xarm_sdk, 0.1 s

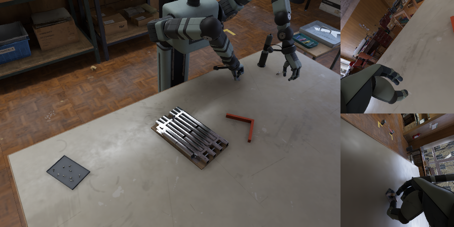R 300 164 3, 31 16 -94, -47 88 0, 8, tips 14 25 91, 15 54 92, 5 36 62, -9 33 55. L 537 234 141, -1 0 -100, -100 -1 1, 22, tips 12 -22 104, 19 -56 106, 5 -57 105, -8 -34 55. Base. Camera 1092 -823 939, -58 39 -71, 55 84 1
right.set_servo_cartesian([300.3, 163.7, 2.7, -179.9, 20.3, -152.0])
right.set_gripper_position(84)
right.move_thumb(14.4, 24.7, 90.9)
right.move_index(14.6, 54.3, 91.7)
right.move_middle(5.3, 36.3, 61.9)
right.move_ring(-8.7, 33.5, 55.2)
left.set_servo_cartesian([536.9, 233.6, 141.4, 179.6, -0.2, -89.6])
left.set_gripper_position(227)
left.move_thumb(12.4, -22.3, 104.5)
left.move_index(19.4, -56.3, 105.8)
left.move_middle(4.9, -56.5, 104.9)
left.move_ring(-8.5, -33.7, 55.1)
base.move(0.0, 0.0, 0.0)

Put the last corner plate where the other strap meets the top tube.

right.set_servo_cartesian([300.1, 163.7, 2.9, -179.9, 20.3, -151.9])
right.set_gripper_position(45)
right.move_thumb(14.4, 28.7, 90.9)
right.move_index(14.7, 49.3, 91.8)
right.move_middle(5.3, 36.7, 61.7)
right.move_ring(-8.7, 33.5, 55.3)
left.set_servo_cartesian([536.8, 233.8, 141.4, 179.6, -0.1, -89.6])
left.set_gripper_position(233)
left.move_thumb(12.2, -22.3, 104.5)
left.move_middle(4.9, -56.6, 104.9)
left.move_ring(-8.5, -33.7, 55.2)
base.move(0.0, -0.1, 0.0)
